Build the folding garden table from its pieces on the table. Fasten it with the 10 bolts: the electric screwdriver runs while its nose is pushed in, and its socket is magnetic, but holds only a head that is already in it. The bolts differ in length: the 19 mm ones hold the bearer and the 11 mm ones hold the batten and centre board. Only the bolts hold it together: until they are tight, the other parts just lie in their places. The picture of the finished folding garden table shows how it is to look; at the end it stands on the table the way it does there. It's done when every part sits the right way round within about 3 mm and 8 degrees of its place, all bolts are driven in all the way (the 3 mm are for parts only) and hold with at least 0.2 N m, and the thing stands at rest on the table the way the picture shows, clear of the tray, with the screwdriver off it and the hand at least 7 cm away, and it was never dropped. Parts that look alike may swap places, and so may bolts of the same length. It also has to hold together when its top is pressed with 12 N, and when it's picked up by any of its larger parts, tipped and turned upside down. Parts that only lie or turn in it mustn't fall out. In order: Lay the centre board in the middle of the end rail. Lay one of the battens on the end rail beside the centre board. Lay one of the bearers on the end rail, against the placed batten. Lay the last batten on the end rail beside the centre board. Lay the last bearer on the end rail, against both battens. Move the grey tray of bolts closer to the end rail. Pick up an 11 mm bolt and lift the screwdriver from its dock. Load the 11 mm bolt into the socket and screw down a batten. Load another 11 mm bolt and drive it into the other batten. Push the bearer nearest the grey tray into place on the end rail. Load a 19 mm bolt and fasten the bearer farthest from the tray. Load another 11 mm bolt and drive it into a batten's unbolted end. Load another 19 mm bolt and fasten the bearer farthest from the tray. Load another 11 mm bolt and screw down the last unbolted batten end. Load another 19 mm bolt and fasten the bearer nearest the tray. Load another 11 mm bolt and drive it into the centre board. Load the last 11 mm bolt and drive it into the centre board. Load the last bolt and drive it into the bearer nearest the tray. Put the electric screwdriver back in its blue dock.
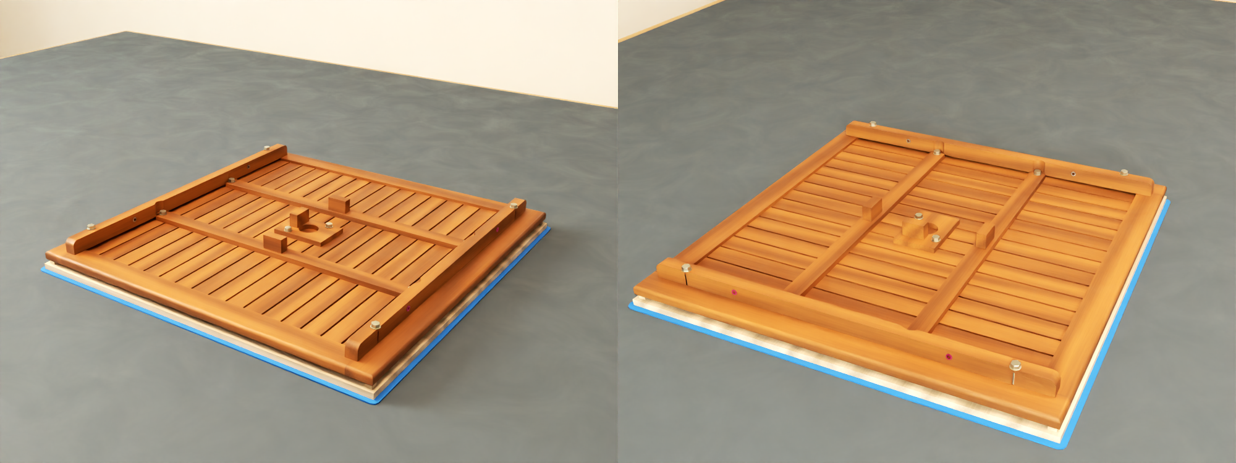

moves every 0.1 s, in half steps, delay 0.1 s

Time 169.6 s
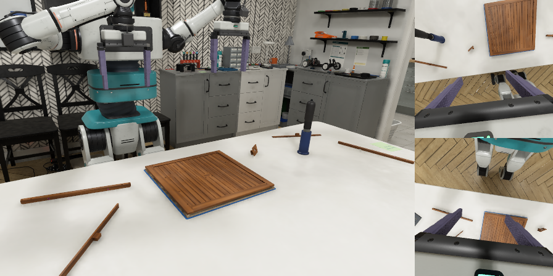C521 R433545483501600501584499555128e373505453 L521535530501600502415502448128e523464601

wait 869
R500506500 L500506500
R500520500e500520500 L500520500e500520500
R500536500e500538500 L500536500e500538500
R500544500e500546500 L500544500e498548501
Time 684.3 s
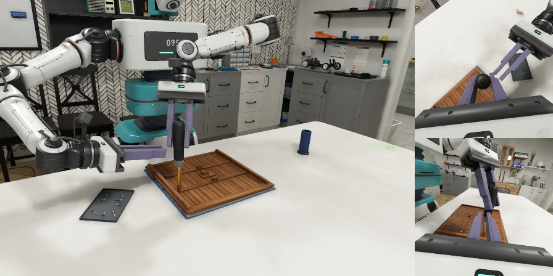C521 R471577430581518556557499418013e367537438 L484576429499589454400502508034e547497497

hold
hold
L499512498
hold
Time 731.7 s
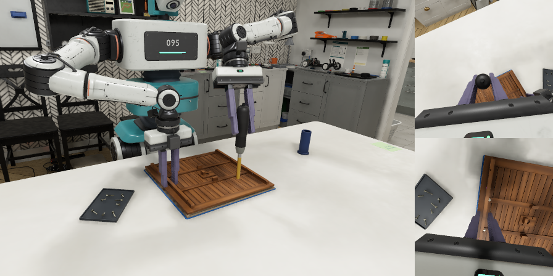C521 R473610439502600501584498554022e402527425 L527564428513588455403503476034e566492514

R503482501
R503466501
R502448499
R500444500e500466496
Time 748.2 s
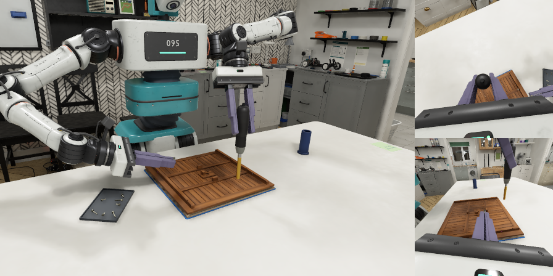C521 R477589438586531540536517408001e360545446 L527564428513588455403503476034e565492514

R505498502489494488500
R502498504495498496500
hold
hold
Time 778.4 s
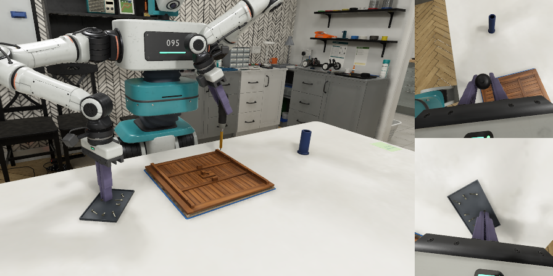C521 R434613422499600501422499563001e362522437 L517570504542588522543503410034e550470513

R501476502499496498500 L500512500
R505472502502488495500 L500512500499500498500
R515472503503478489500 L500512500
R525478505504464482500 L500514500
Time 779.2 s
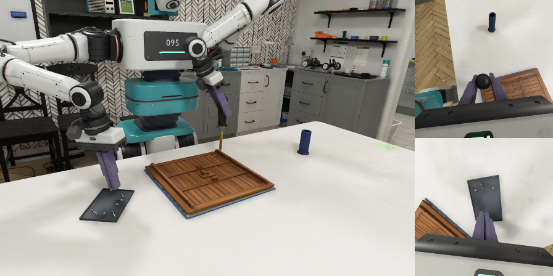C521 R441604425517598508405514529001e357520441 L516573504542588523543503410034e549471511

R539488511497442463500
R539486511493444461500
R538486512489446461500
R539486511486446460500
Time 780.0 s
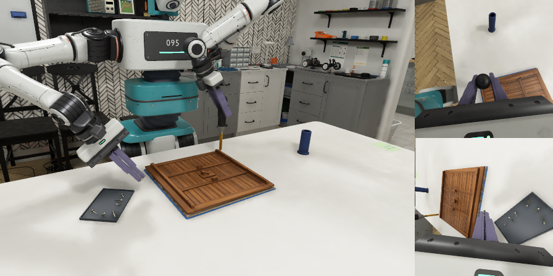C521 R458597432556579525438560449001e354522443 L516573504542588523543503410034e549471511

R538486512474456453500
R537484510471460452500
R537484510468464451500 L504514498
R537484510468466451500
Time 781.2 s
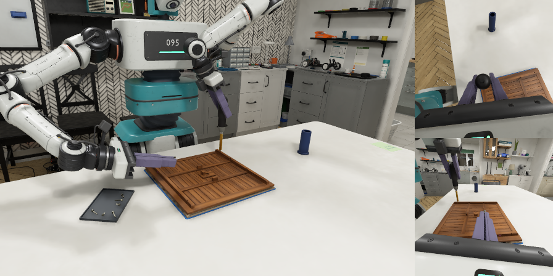C521 R479589439589522541541505409001e362543444 L516573504542588523543503410034e549472511

hold
R502500499
R502500499500500500500
hold
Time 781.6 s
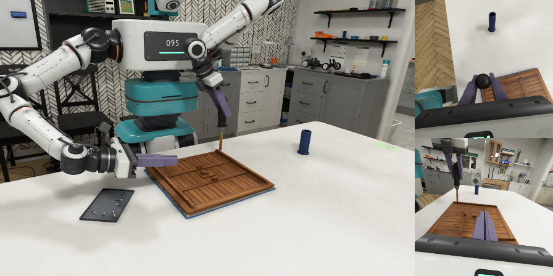C521 R479588439589519542543499410001e362544444 L516574504542588523543503410034e549472511

L503514501
hold
hold
hold
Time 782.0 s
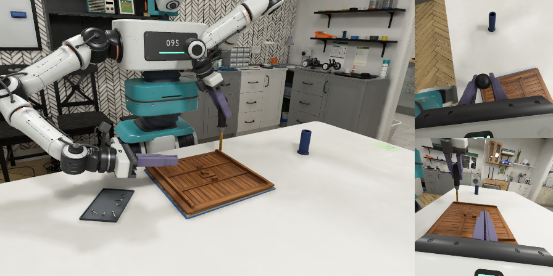C521 R479588439589518542543498410001e362544444 L516574504542588522543502410034e549472511

L502514499
hold
hold
hold
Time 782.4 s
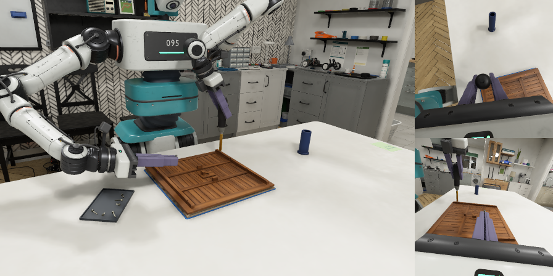C521 R479588439589518542543498410001e362544444 L516574504542588523543502410034e549472510

hold
hold
hold
L502514499
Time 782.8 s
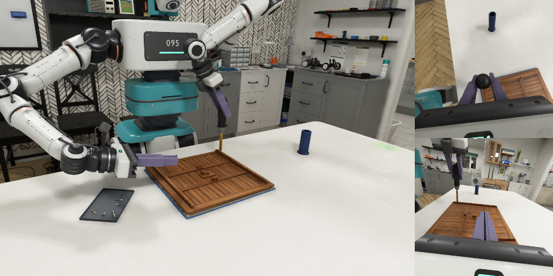C521 R480588439589518542543498410001e362544444 L516574504542588523543503410034e549472510

hold
hold
hold
hold
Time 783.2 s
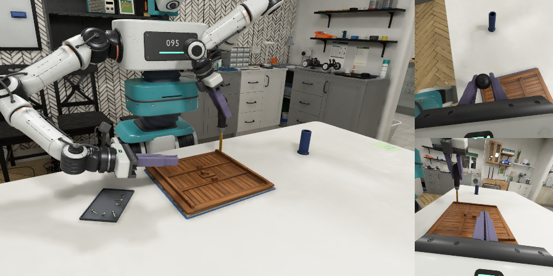C521 R479588439589519542543498410001e362544444 L516574504542588523543503410034e549472510

hold
L504512498
hold
hold
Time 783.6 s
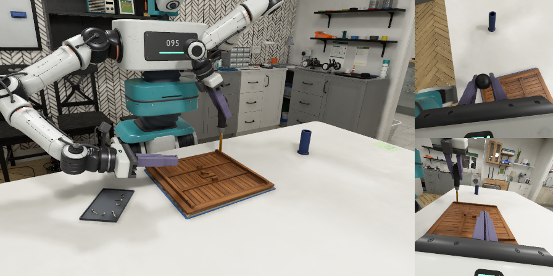C521 R479588439589519542543498410001e362544444 L516574504542588523543503410034e549472510

L502512499
hold
hold
hold
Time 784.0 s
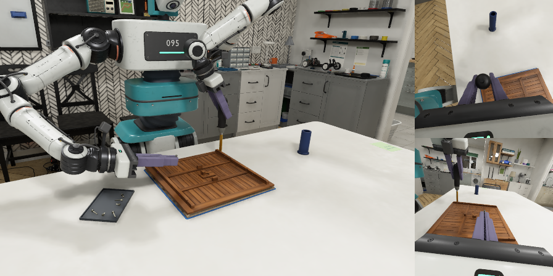C521 R480588439589519542543498410001e362544444 L516574504542588523543503410034e549472510

hold
hold
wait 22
L502510499
L502506499
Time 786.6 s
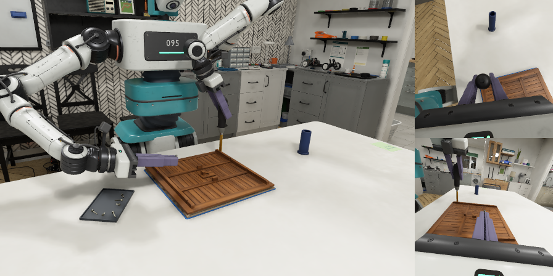C521 R479588439589519542543498410001e362544444 L516574504542588523543503410034e549472510

L502496499
L501484497
L500474491498506501500
L497460481497514504500
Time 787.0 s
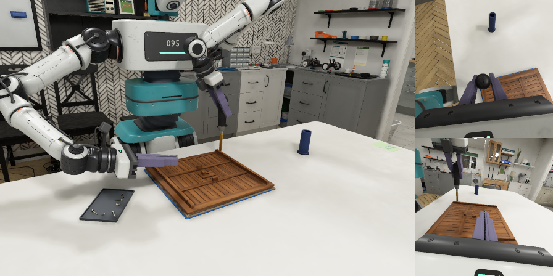C521 R480588439589519542543499410001e362544444 L516572503542588522542503409034e549472511

L489458470500526509500
L483462453502540513500e507490514
L479468437503552514500
L475472425501562515500
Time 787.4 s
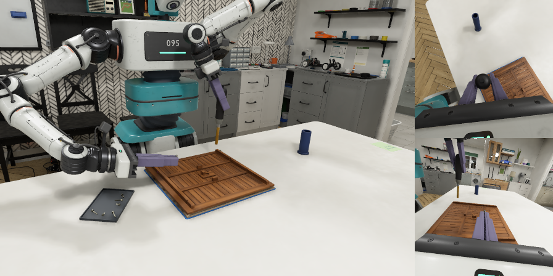C521 R480588439589519542543499410001e362544444 L514563496539591512519505402034e551469515

L473474422498568514500
L471474421497572511500e510508502
L468476420496572509500
R501500502 L468478420494572505500
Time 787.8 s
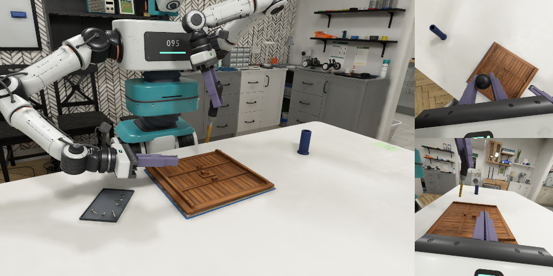C521 R480588439589519542543499410001e362544444 L508557479531595493466504406034e553471515

R509502504500498500500 L470476419492572502500e505510497
R521504510502496499500 L468472420490572498500
R534502518502494499500 L468472420488570495500
R547502525501494497500 L469472422487570493500
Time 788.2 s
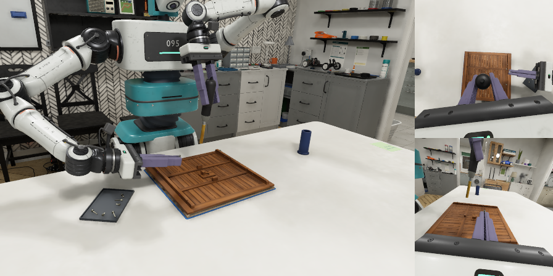C521 R483588441588518544545499411001e364546443 L503552462521594473422499438034e554474514

R551500525501496497500 L474474428486564491500
R546498524 L477476438486554491500e504506498
R534498518500498500500 L482482455489540492500
R522498513 L487488471493526495500
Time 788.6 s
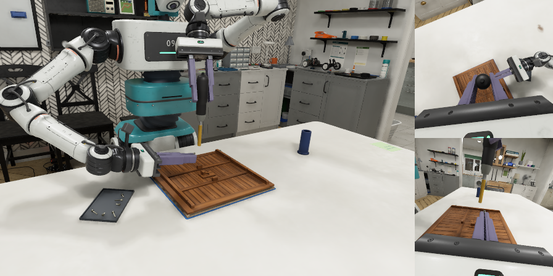C521 R492588445587516546547499412001e371550442 L499548448512590458403501475034e555476513

R512500505 L494494485496514497500
L498496496
hold
hold
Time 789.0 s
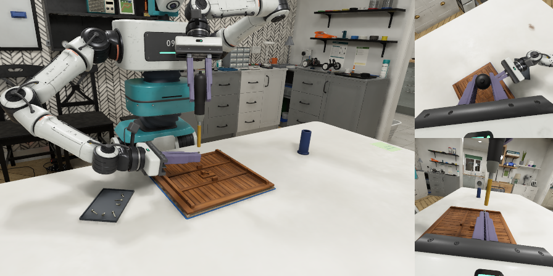C521 R495588447587516547548499412001e373551441 L498546443508588454401503487034e555477512

hold
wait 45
R500498500500502500500
R499492498500506500500
R499486498500510500500 L500498500
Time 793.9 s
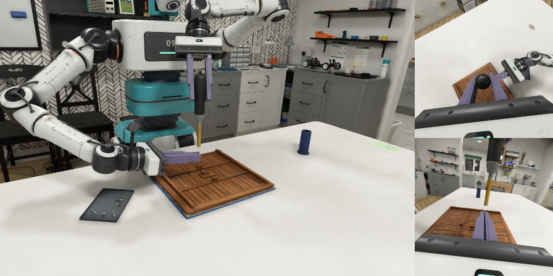C521 R495588447587516546547499412001e373551441 L498546443508588454401503487034e555477512

R499484498500510500500
R500486500500508500500
R500490500
R500492500
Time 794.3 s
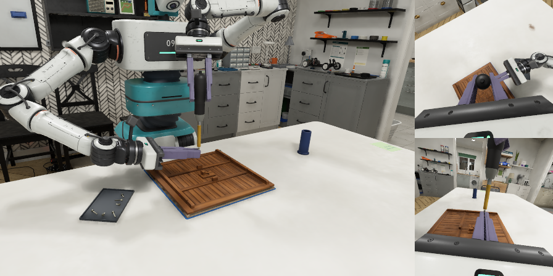C521 R495585447590517540541499409001e369549442 L498546443508588454401503487034e555477512

R502494499
hold
R501498502
R499498503
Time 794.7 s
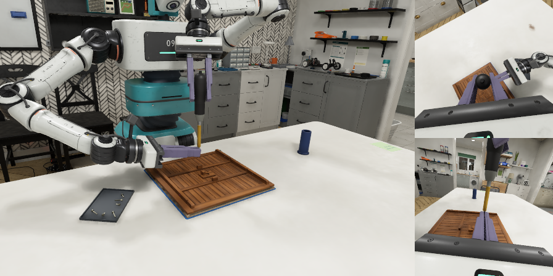C521 R496584447590516540541499409001e369549442 L498546443509588454401503487034e555477512

hold
R498498501
hold
R500498500500496500500
R502498499500486500500
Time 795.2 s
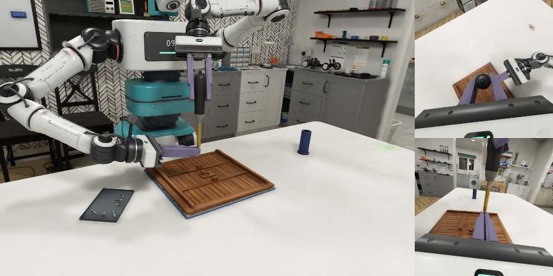C521 R495583447590517540541499409001e369548442 L498546443508588454401502487034e555477512

R502496499502480499500
R500498500500478500500
R499498503500482500500
hold
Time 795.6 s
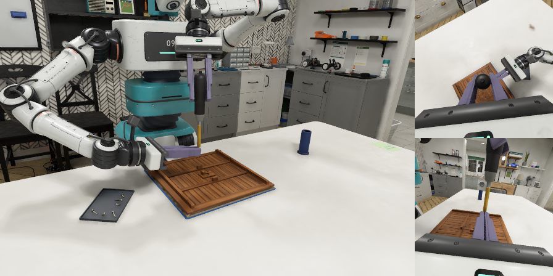C521 R495583447584516552553499415001e375549439 L498546443509588453401503487034e555477512

hold
hold
hold
hold
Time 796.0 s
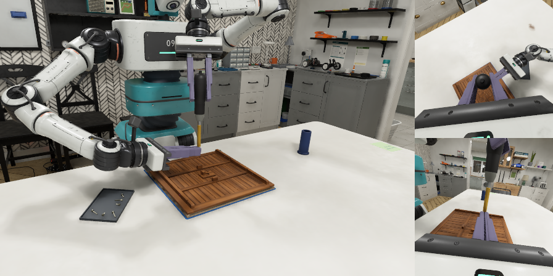C521 R495583447582516555556500417001e377549438 L498546443508588454401503487034e555477512

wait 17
R500500500
hold
hold
hold
hold
hold
hold
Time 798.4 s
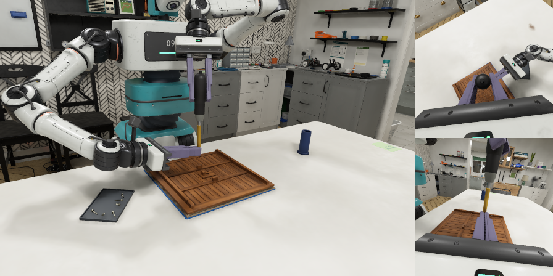C521 R495583447582516555556500417001e377549438 L498546443508588454401503487034e555477512

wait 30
R500500500500500500514
R500500500500500500513
R500502500
hold
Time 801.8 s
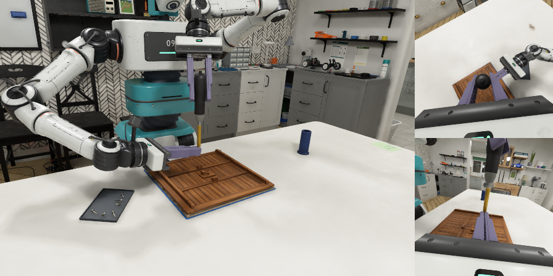C521 R495583447582516555556500417001e377549438 L498546443508588454401503487034e555477512

hold
R496498497
R490498494
R480500488496498500500
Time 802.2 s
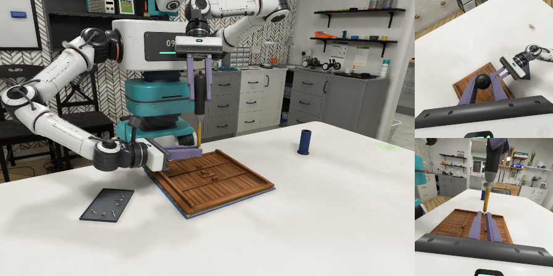C521 R495583447582516555556500417014e377549438 L498546443508588454401503487034e555477512

R473502482491498500500e485482497
R463502476479498499500 L503502505501494502500
R456504471464496500500 L509506513501486502500
R450508465451494500500 L521514528504474503500
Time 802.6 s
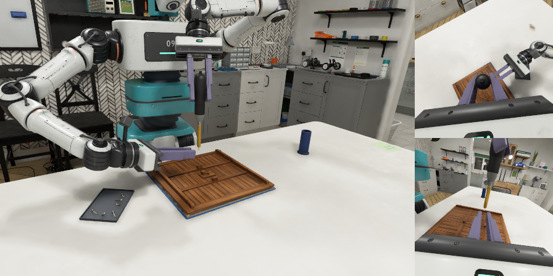C521 R490583443582519555556495418014e373546438 L498546443509588454401502486034e555477512

R448510464439490500500 L534520544508460503500
R446514465436486502500 L543526559509448504500
R447514462435484504500 L548532572509438504500
R447516462436480506500 L553534581507432501500e500486509
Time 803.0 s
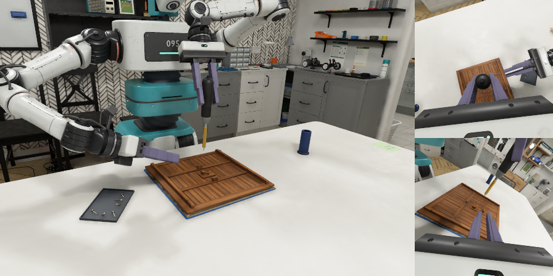C521 R477587435578543546562459433014e364537439 L504551453519591462410501457034e556476514

R445516463437476508500 L553530581504430500500
R443518464437472510500 L554528580503430496500
R447520462439470513500 L556528579501430493500
R446520460441466517500 L551530573498434492500e496492502
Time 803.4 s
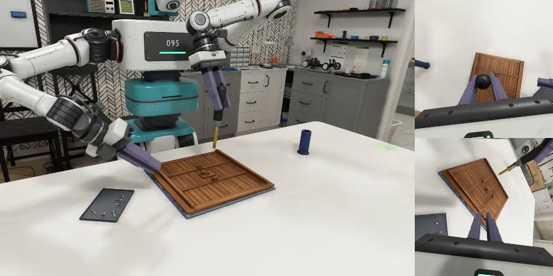C521 R465591425568567531574439472014e358530442 L514558471534592479443503418034e557474516

R444520461444464518500 L544532563498442492500
R442520462447462518500 L534532548498454492500
R440520461448460522500 L524534533497468495500
R437520460453458526500 L512528519498484496500
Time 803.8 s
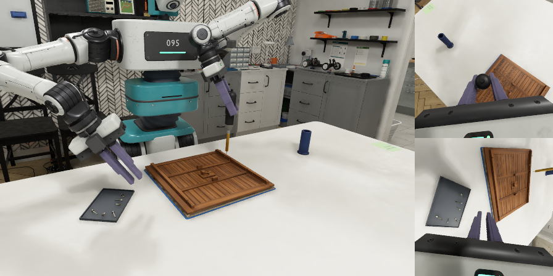C521 R452595416552584514582446520014e355526443 L523566484546589496484503401034e556474515

R439518464456458529500 L505520509499494498500
R442520467459458530500 L499510503500498500500
R447524467463460528500
R459526472472468524500
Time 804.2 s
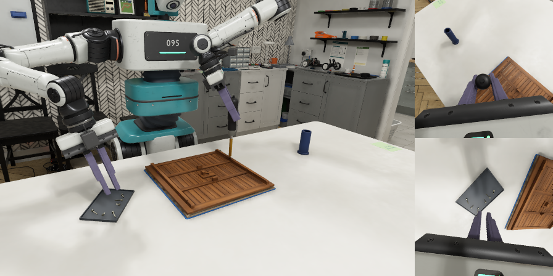C521 R439599406531595496577478560014e353524444 L525571486548588498492502400034e556476513

R470528482482478518500 L499498498
R484526490489488510500
R491522496496496505500
R497514499
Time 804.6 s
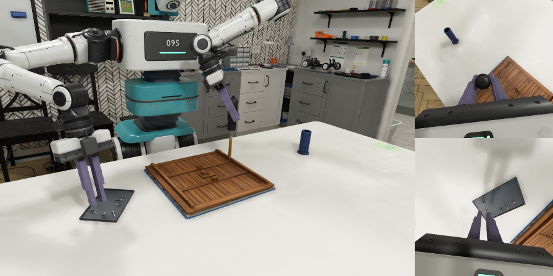C521 R433603402520597486566497575014e354525444 L525571486548588498492502400034e556476513

hold
hold
hold
hold
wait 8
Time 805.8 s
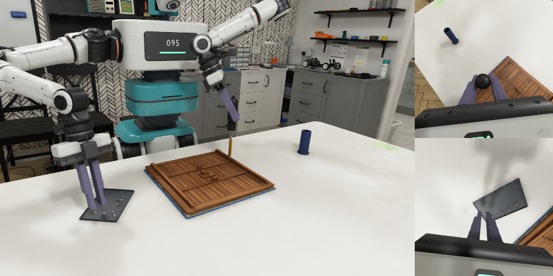C521 R432606401519597485566499575014e354525444 L525571486548588498492502400034e556476513

hold
hold
hold
hold
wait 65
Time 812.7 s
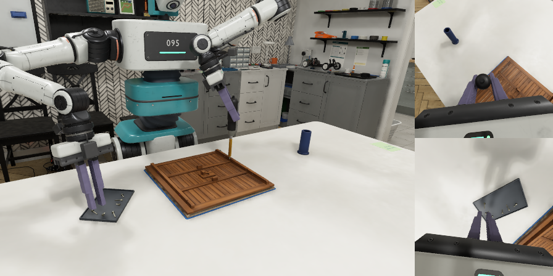C521 R432606401519597485566499575014e354525444 L525571486548588498492502400034e556476513

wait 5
R498502501498500501497 L498500501
R497508504498500501507 L498506501
R496514505 L499510503
R494520505 L498508501
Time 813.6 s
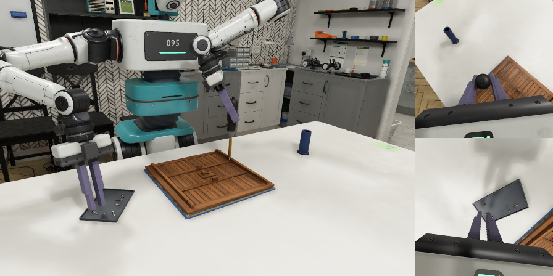C521 R432607402518597485566500575014e354525444 L525572486548588498492502400034e556477513

R494524505 L498504501
R493522504 L498502501
R496516502 L498504501
R498510501 L498504501
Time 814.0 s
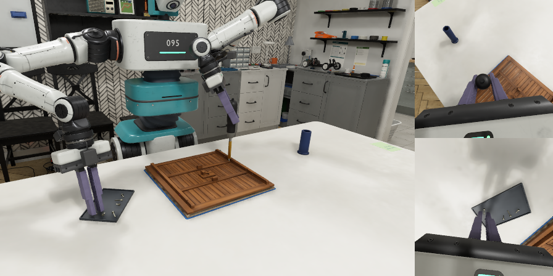C521 R430612403519597485566499575011e353526445 L525573486548588498492502400034e556478512

R500506500500500500489 L500504500
L500506500
L499506498
hold
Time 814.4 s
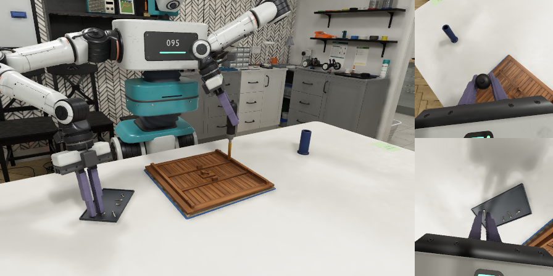C521 R430612403519597485566499575011e353526445 L525575486548588498492502400034e556478511

hold
hold
L502500499
hold
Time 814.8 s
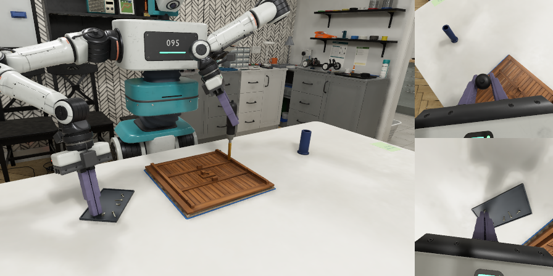C521 R430612403519597484566500575001e353526445 L524575486548588499492503400034e555479511

L501500502
hold
L498500501
L499498498
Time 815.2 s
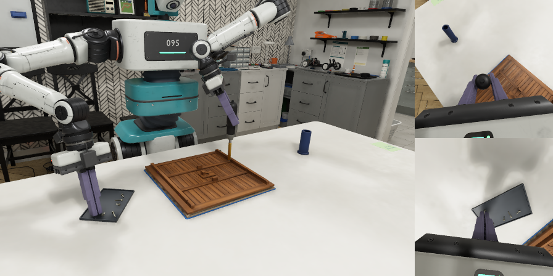C521 R430612403518597484566500575001e353526445 L525575487548588498492502400034e556479512

hold
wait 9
L500498500
hold
hold
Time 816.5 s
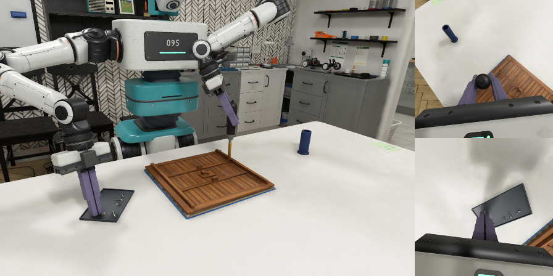C521 R430612403518597484566500575001e353526445 L525575486548588498492502400034e556479511

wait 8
R501498502 L500500500
R503492501 L500504500
R504482500501502497500 L500508500
R506474504504504495500 L500514500
R514470511511514490500 L500514500
